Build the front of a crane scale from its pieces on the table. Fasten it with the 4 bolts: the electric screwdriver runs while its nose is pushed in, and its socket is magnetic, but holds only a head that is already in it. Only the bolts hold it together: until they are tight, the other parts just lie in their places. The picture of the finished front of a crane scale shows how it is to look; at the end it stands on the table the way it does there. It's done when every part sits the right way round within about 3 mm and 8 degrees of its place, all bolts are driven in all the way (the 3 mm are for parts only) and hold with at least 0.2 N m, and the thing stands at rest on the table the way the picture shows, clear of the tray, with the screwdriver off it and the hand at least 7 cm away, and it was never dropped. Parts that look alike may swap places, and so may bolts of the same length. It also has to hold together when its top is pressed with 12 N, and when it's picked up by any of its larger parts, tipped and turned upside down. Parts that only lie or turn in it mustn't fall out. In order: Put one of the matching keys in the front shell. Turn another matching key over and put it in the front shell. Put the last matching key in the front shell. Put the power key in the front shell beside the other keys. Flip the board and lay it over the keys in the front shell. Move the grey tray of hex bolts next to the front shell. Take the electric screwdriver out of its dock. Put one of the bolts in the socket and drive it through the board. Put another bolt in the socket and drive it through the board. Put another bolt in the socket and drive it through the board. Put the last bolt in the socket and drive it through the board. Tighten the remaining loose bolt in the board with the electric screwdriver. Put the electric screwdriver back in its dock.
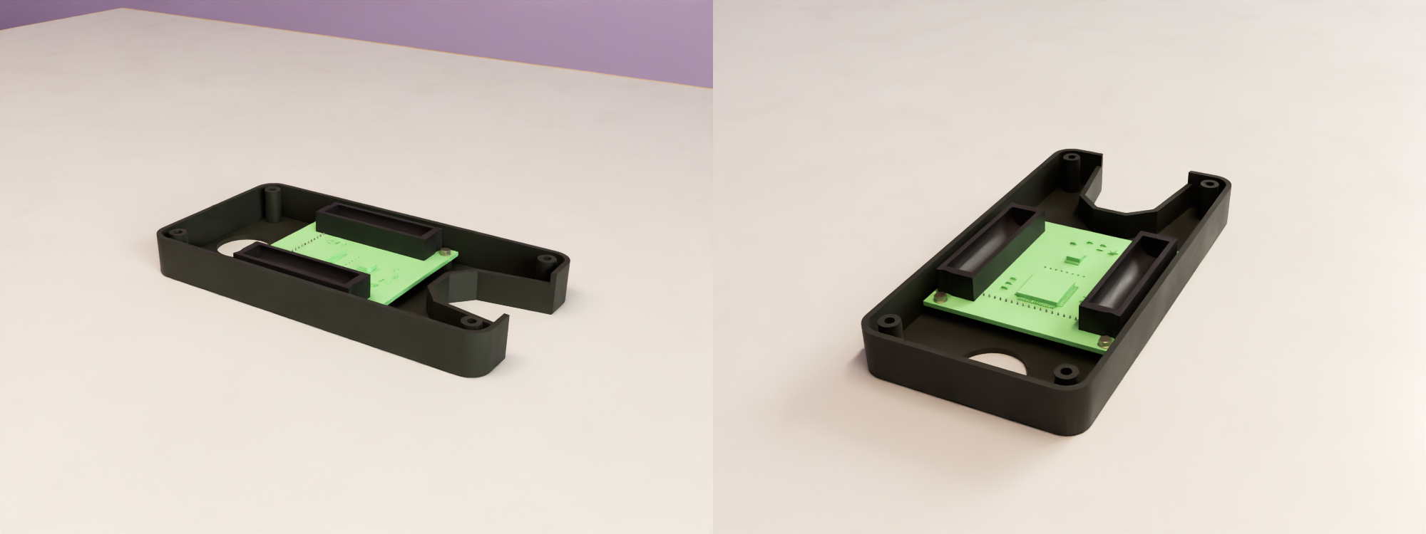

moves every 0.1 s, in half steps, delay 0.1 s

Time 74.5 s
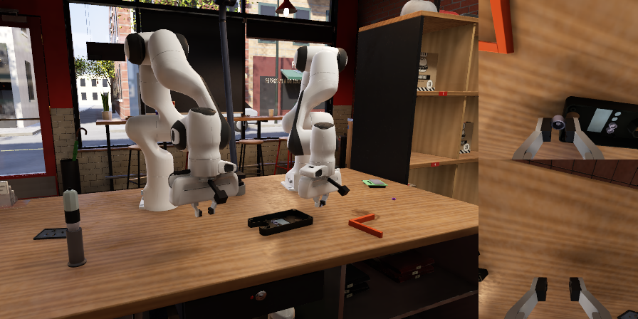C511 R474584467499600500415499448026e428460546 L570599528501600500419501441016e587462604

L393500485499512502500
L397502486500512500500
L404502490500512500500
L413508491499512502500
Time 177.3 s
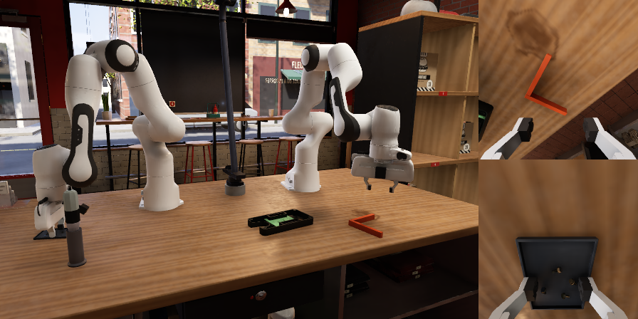C511 R345614510502600499511498401048e387467543 L625584524500600500587501451061e595459611

R500506500
R500508500
hold
hold
R500508500
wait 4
R500510500
hold
R500512500
hold
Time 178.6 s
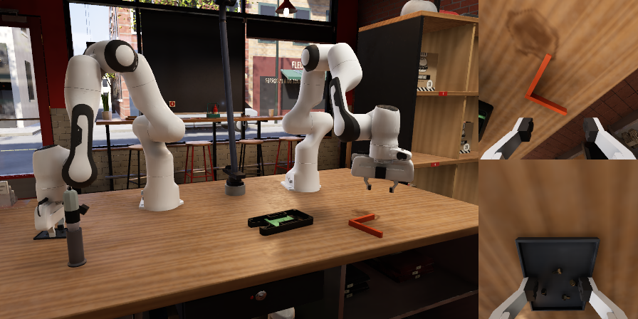C511 R345615510502600499510498401049e387467543 L625584524500600500587501451061e595459611

hold
hold
hold
R501506498501500498511e483502508
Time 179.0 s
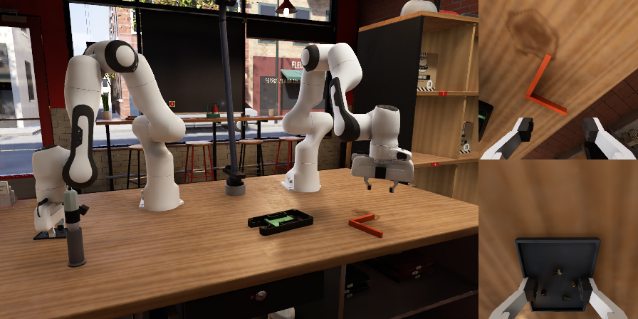C511 R345615510502600500510499401049e387468543 L625584524500600500587501451061e595459611

hold
hold
R501506498
hold
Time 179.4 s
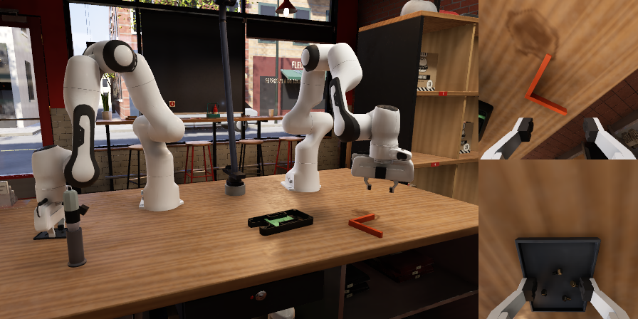C511 R345615510503600500510500400051e386467544 L625584524500600500587501451061e595459611

hold
hold
hold
hold
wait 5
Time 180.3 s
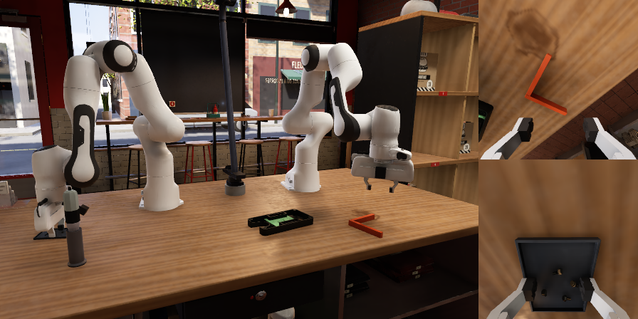C511 R345615510503600500510500400051e386467544 L624584524500600500587501451061e595459611

hold
hold
hold
hold
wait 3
